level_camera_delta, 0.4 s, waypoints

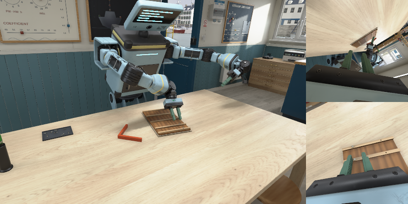R 161 500 1011, 23 69 -69, -95 0 -32, 29. L 517 361 1300, -76 56 -32, -11 -60 -79, 28. Base. Camera 1321, 1 37 93, 100 -3 0

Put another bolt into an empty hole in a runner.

R360489430520540497502 L499500499
